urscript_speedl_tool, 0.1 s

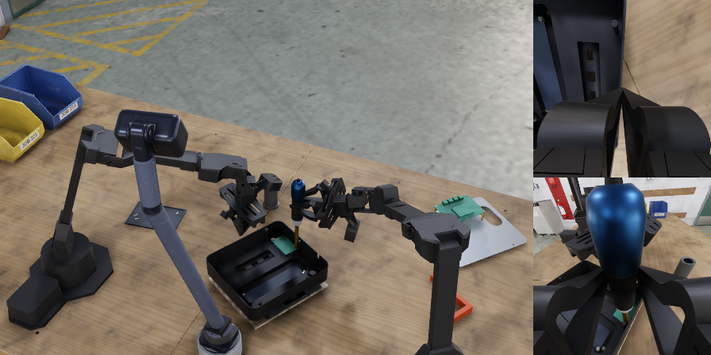R 55 1083 1237, -89 32 32, 34 0 94, 29. L -82 1182 1244, -2 100 1, -59 -1 81, 0. Camera 1282, -1 63 78, 100 2 0

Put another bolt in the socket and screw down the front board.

speedl(in_tool([0.005, 0.001, 0.001, 0.00, 0.00, 0.00]), a=5) # right
rq_move(161) # right
speedl(in_tool([0.000, 0.000, 0.000, 0.00, 0.00, 0.00]), a=5) # left
rq_move(255) # left
